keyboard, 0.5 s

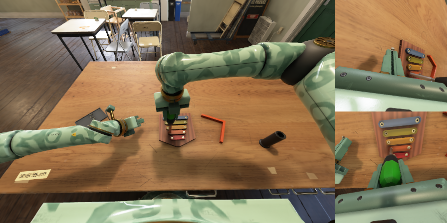R 13 371 255, -1 100 2, 98 0 19, 34. L -133 474 296, 41 67 62, 85 -52 -1, 3. Base. Camera 542, 0 80 60, 100 0 0

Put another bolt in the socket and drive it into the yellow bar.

R> a2 s1 x34 L> d71 f1 s1 i25 e23 j20 x3
